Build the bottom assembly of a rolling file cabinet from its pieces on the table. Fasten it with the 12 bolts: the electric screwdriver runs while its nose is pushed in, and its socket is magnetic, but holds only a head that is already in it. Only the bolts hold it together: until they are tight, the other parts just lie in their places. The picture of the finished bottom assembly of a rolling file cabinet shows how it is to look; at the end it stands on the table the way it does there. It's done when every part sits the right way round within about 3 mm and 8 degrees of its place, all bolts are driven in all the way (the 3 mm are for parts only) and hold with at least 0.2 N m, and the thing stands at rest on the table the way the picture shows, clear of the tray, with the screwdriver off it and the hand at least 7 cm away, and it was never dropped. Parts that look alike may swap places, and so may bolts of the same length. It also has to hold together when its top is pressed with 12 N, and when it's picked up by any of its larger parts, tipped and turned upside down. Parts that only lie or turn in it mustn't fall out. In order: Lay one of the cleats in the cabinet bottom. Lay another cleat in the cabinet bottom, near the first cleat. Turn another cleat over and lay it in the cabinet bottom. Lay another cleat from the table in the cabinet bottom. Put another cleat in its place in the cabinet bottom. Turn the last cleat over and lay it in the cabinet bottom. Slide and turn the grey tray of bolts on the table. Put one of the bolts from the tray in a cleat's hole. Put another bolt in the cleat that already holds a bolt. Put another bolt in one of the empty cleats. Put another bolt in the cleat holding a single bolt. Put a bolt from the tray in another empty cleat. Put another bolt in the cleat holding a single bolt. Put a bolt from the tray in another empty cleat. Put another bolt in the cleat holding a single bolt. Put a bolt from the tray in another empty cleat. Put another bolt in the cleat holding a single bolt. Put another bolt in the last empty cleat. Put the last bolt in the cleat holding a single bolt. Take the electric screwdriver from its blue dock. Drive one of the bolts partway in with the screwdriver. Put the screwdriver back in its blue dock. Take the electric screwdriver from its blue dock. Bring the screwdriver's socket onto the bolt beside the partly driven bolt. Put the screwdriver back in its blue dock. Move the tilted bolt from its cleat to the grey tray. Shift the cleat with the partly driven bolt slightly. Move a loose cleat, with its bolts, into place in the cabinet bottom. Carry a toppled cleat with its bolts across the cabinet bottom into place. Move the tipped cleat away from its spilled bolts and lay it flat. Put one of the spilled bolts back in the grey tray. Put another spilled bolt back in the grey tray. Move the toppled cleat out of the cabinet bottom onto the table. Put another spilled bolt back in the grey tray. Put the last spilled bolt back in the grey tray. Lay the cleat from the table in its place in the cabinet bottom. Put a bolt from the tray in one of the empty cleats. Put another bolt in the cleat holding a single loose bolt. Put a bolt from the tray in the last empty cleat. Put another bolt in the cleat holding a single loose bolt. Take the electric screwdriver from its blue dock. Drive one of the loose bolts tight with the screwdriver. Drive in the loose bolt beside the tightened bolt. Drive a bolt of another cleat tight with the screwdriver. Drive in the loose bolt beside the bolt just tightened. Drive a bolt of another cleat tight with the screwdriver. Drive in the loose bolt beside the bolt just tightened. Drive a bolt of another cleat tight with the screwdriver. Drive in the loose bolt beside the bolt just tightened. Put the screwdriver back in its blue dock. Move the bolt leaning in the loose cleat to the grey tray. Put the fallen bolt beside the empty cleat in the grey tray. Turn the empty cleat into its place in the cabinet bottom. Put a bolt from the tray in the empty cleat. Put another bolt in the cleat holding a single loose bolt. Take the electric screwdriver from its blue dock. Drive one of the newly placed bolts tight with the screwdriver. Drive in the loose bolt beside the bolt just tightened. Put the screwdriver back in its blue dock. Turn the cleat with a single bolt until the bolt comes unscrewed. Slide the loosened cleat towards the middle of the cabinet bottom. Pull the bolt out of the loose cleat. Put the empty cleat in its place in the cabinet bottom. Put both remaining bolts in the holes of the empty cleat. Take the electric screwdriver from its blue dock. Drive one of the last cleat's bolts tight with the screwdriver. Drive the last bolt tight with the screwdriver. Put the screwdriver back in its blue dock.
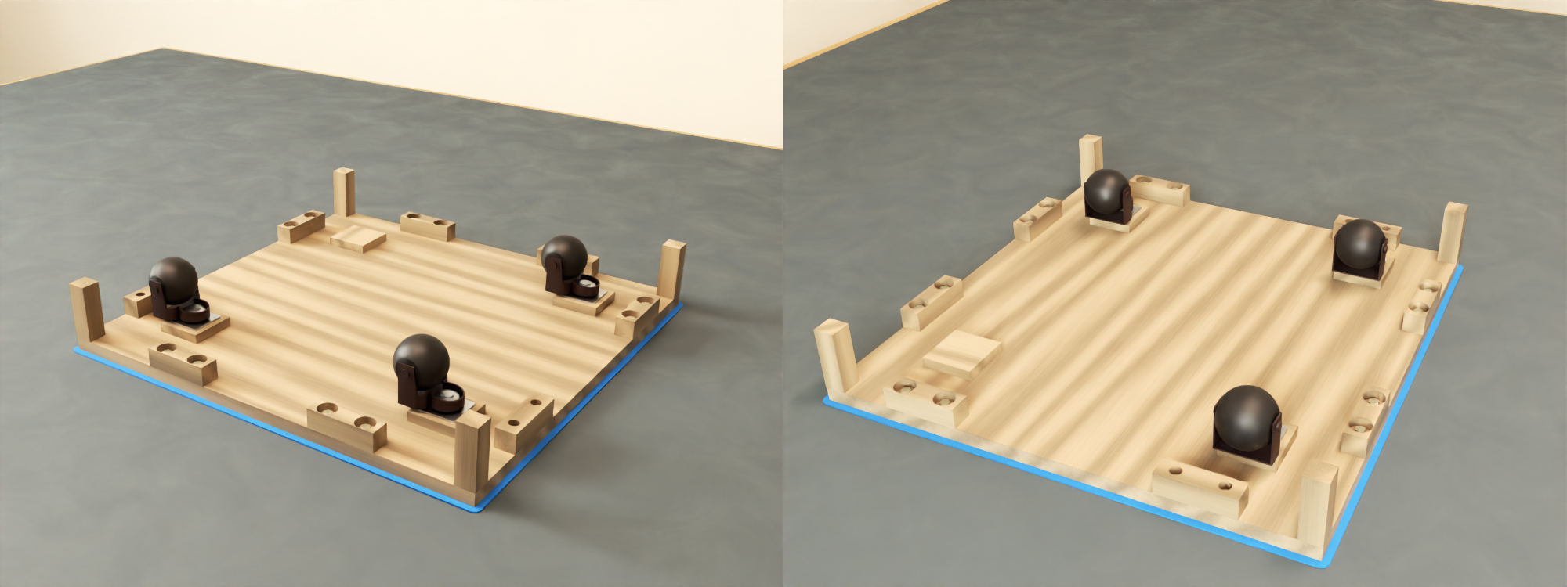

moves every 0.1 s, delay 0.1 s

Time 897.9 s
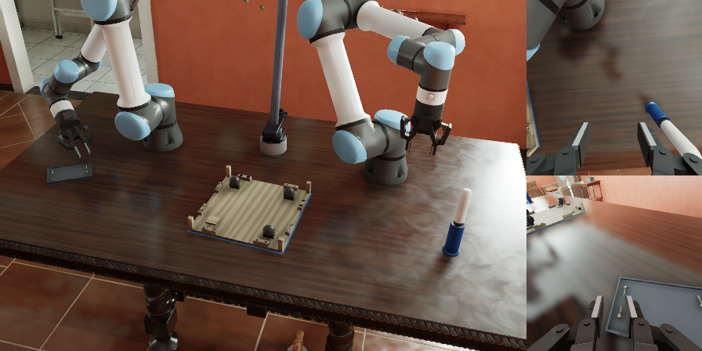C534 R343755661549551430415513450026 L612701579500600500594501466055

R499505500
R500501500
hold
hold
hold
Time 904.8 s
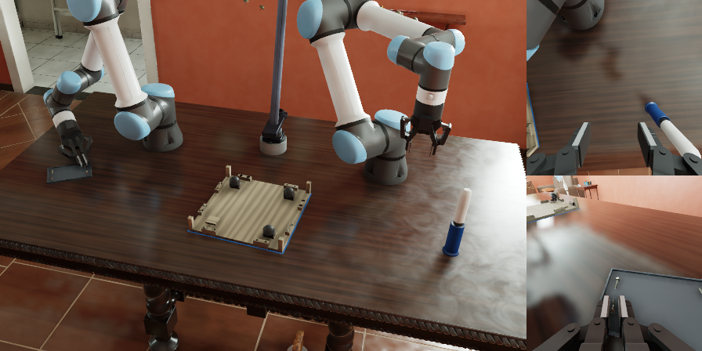C534 R343762659545550426414504450010 L612701579500600500594500466055

hold
hold
R500500500500500500490
hold
hold
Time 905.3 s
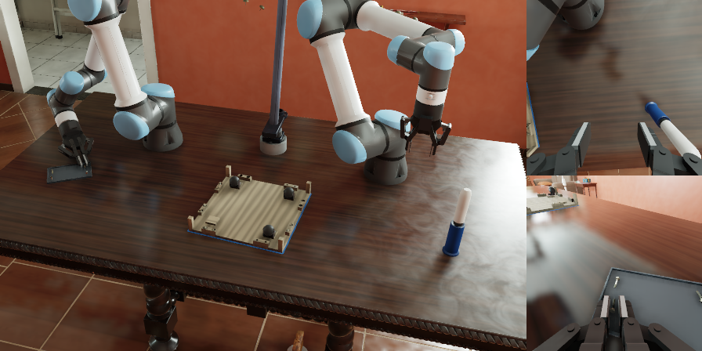C534 R343763659543550425414500450006 L612701579500600500594500466055

hold
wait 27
R501499500
R501497500
R501494499
R503490496501500501500
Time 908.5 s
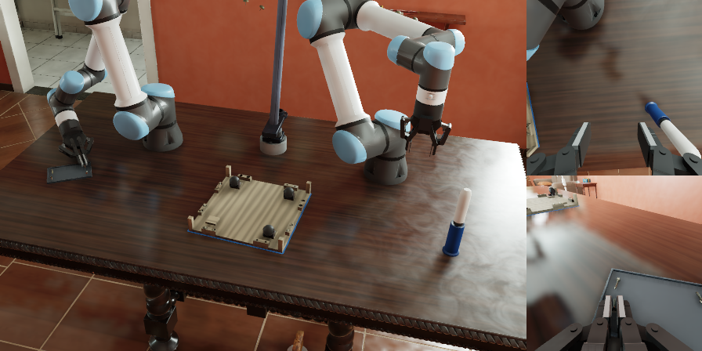C534 R343761659543550425414500450006 L612701579500600500594500466055

R507486492502499502500
R514482485504498502500
R521478478505497503500
R526477472506496504500
R530477467507496504500
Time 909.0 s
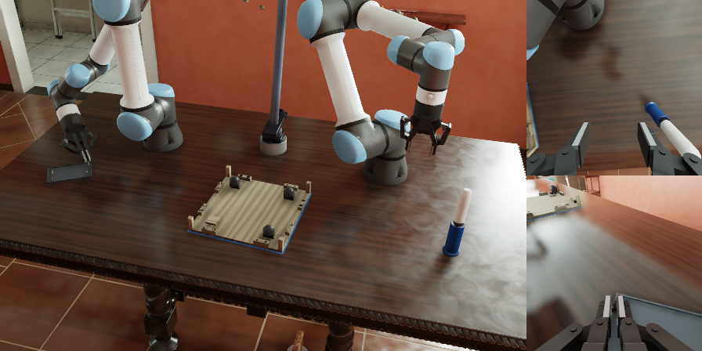C534 R352751649543559432416500446006 L612701579500600500594500466055

R533480464507495505500
R534483464507495505500
R535487465507496505500
R536490467507496506500
R538494467506495506500
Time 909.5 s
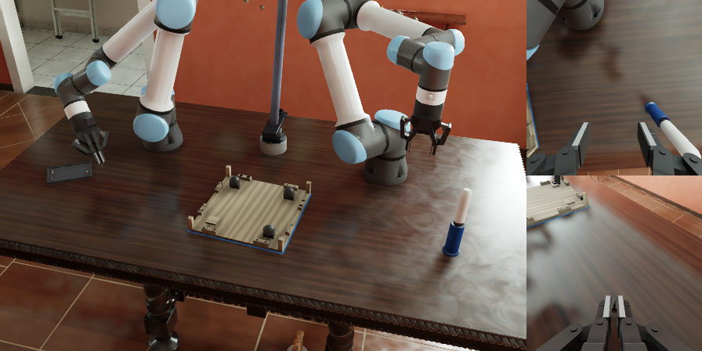C534 R370743630542572446421500439006 L612701579500600501594500466055

R539497467506496506500
R540499466506496506500
R540500466506496506500
R541501466506496506500
R542501466506496507500
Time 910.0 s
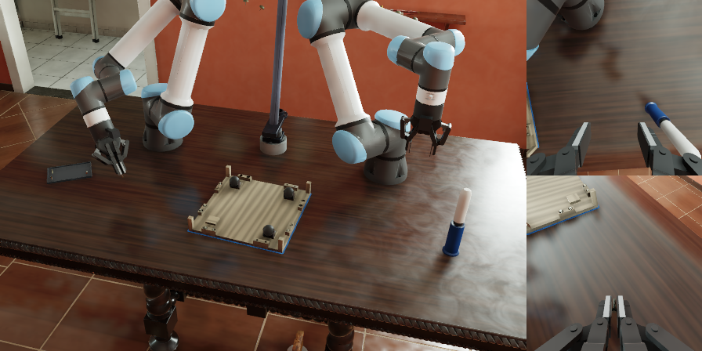C534 R392742611538583460427500432006 L612701579500600501594500466055

R542501466505496507500
R541501467505496506500
R542500466505495506500
R542500467505495506500
R542500470506496507500
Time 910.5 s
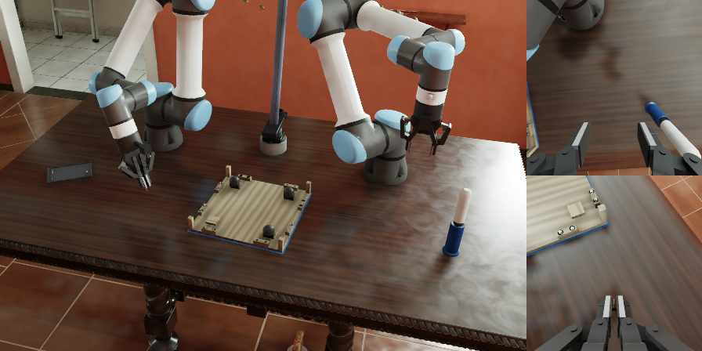C534 R413742595530591472432500426006 L612701579500600501594500466055

R543501474506496507500
R545501482505495507500
R548501489505495507500
R550500497505495507500
R552501503506495507500
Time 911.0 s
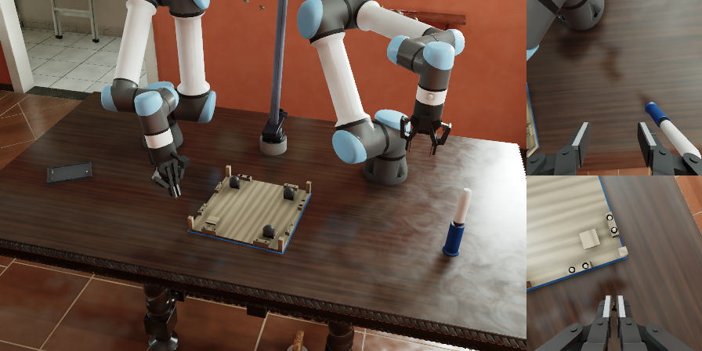C534 R440742585518597486440499420006 L612701579500600500594500466055

R553502505505495507500
R552502505505496507500
R551501505505496507500
R552500506505495508500
R551500506505495508500
